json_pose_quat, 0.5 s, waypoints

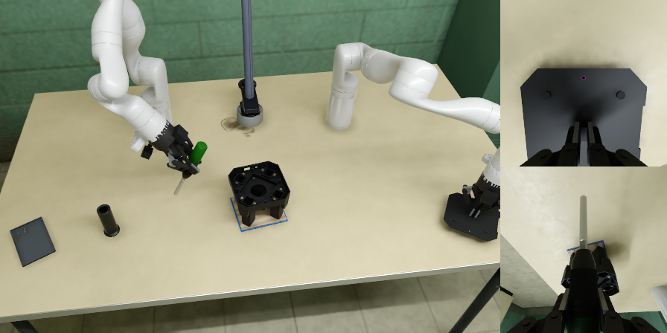R 431 -208 230, 10 57 -82, -98 18 0, 30. L 558 619 53, 2 -5 -100, 55 84 -3, 7. Camera 1292 -143 1121, -68 7 -73, 12 99 -1
{"right": {"position": [0.431, -0.208, 0.230], "rotation": [0.232, -0.612, 0.731, 0.192], "gripper": 0.030}, "left": {"position": [0.558, 0.619, 0.053], "rotation": [0.018, 0.285, 0.958, -0.023], "gripper": 0.007}}

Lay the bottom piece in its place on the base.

{"right": {"position": [0.431, -0.208, 0.231], "rotation": [0.230, -0.610, 0.733, 0.193], "gripper": 0.000}, "left": {"position": [0.552, 0.583, 0.107], "rotation": [0.017, 0.396, 0.918, -0.024], "gripper": 0.000}}
